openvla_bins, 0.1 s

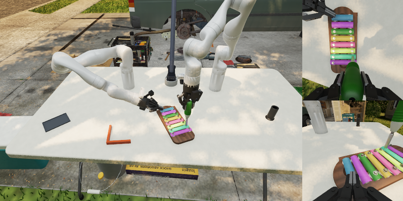R 55 46 1135, 90 34 26, -1 62 -78, 0. L 196 24 934, 3 78 62, 94 -23 24, 36. Camera 790, -3 -78 -62

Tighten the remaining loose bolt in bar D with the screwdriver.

128 128 128 128 128 128 0 128 128 128 128 128 128 78
